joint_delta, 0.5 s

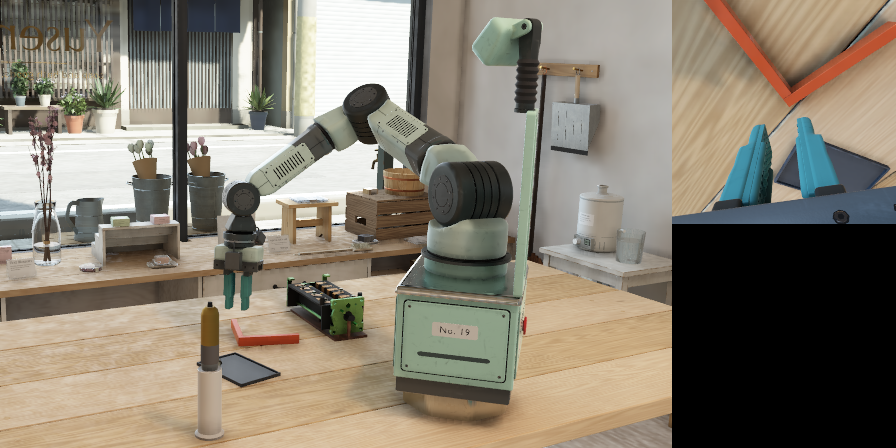R joints 51 68 55 99 -63 52 -63, 485 -139 93, -1 9 -100, -100 -6 0, 24. Camera -153 1513 623, 25 -95 -20, -97 -26 3

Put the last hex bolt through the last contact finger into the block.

R406550508503457503430500
